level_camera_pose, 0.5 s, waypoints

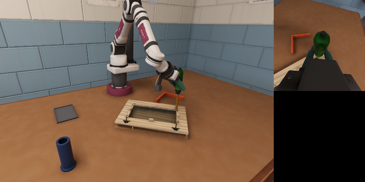R 210 275 675, 58 66 47, 66 -5 -75, 31. Camera 426, 1 40 91, 100 -2 0
R553569419558566547566495425031

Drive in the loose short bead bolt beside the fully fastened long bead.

R550569421563566541565485426000
